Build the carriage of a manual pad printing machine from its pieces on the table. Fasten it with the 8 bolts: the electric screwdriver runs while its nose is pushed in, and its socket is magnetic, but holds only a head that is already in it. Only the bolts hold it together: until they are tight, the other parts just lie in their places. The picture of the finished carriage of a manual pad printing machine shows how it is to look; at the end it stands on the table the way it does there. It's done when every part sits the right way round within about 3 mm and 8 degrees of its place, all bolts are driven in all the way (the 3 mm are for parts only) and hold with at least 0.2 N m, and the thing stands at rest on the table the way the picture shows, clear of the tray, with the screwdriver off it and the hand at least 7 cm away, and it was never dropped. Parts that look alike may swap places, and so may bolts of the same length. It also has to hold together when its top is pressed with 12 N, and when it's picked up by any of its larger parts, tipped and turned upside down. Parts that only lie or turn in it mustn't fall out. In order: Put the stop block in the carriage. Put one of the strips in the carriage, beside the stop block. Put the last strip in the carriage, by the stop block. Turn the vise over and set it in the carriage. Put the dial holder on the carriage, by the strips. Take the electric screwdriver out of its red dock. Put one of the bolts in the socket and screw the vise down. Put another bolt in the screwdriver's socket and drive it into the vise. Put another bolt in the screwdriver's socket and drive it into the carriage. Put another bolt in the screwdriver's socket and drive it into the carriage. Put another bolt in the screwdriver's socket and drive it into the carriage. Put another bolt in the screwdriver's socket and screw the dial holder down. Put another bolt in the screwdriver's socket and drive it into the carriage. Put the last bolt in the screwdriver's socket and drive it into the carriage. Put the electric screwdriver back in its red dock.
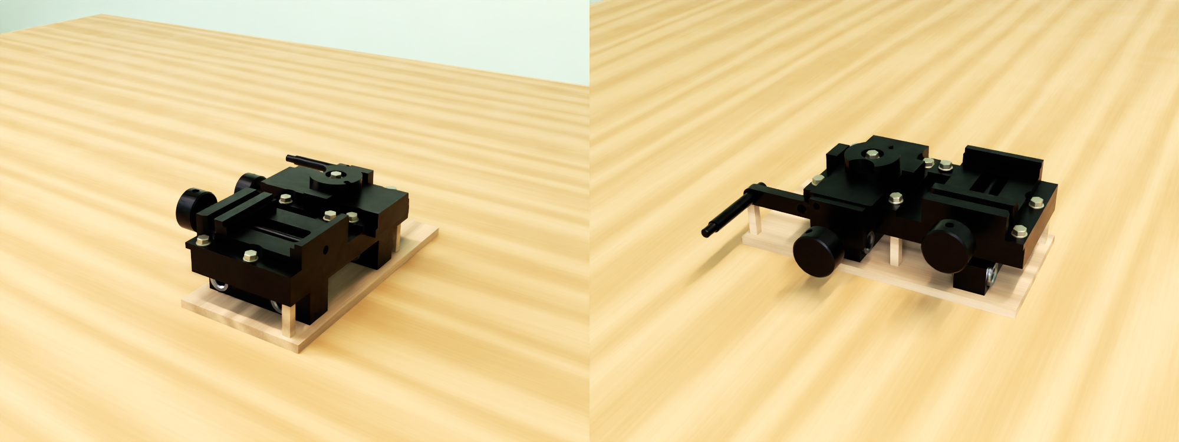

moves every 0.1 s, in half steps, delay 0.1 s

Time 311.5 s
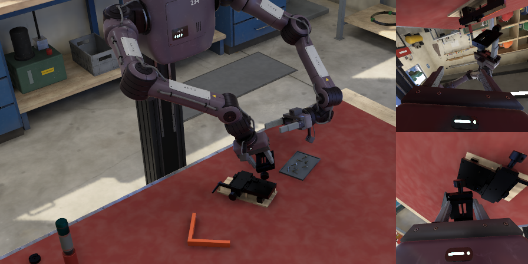C534 R541790622533593516407529521051e451692607 L553777660411496455543464417087e581716734

R490516459490540548500
R487520459486540543500
R487522464486534534500
R490528478491518518500
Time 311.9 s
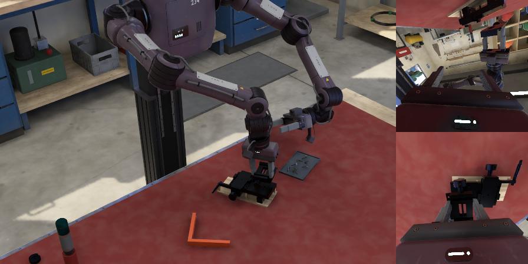C534 R539795613503600502412502547051e470692618 L553777660411496455543464417087e581716734

R492528490496506507500
R492516498499502502500
hold
hold
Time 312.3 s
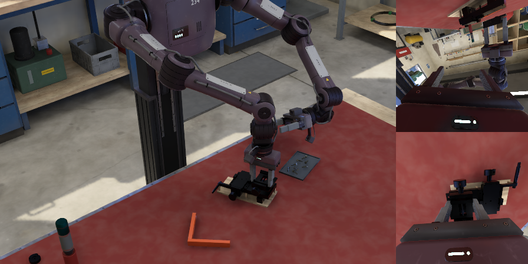C534 R539799611500600500413500550051e473695621 L553777660411496455543464417087e581716734

hold
hold
hold
hold
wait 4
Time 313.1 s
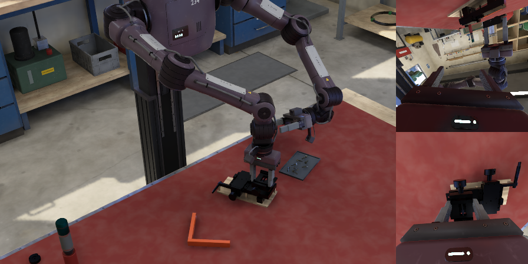C534 R539800612500600500413500549051e473695621 L553777660411496455543464417087e581716734

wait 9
R497496501
R498502499
R499510497
R498512499
R499510502498498499500
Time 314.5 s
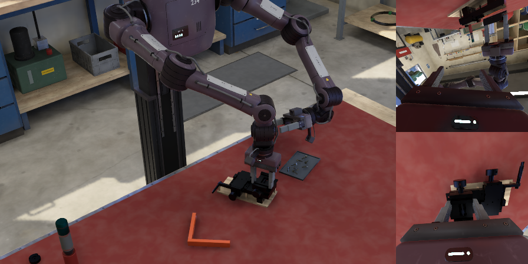C534 R539802611500600500413500549051e474696622 L553777660411496455543464417087e581716734

R499506502
R496504502
R495502501
R493498503
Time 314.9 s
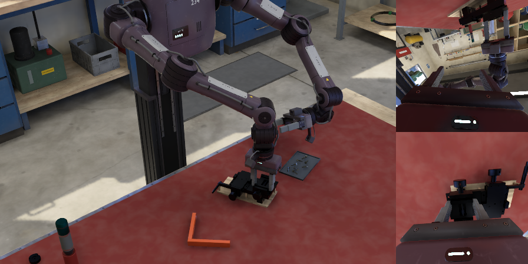C534 R540804611500600499413501549051e475698623 L553777660411496455543464417087e581716734

R492496505
R492496505
R493498503
R495500501
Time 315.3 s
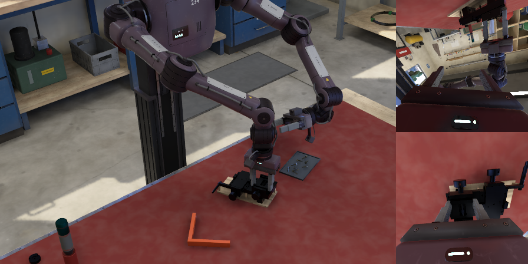C534 R539804612500600499413501549051e474698623 L553777660411496455543464417087e581716734

R495502501
R494504501
R494506501
hold
